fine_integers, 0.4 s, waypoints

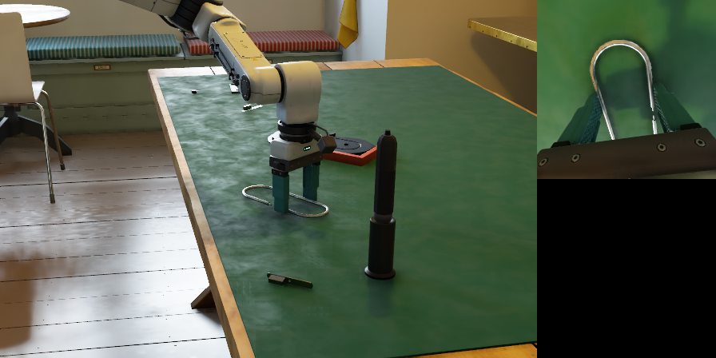R 794 -149 17, 0 0 -100, -82 -58 0, 69. Base. Camera 463 -1547 578, 18 92 -34, 98 -19 0
79376,-14940,1673,27882,-14466,2,6944,0,0,0

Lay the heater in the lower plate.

79881,-13436,5183,28785,-12673,-10,6592,38,14,-1
